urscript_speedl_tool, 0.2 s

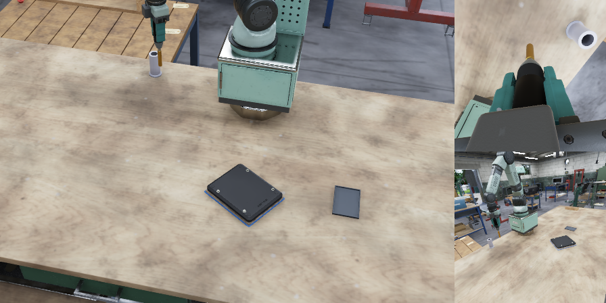R -197 1004 1596, 0 100 0, -43 0 90, 33. Camera 1249, 2 69 72, 100 -3 0

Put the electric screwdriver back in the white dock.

speedl(in_tool([-0.040, 0.227, -0.028, 0.00, 0.00, 0.00]), a=5)
rq_move(254)
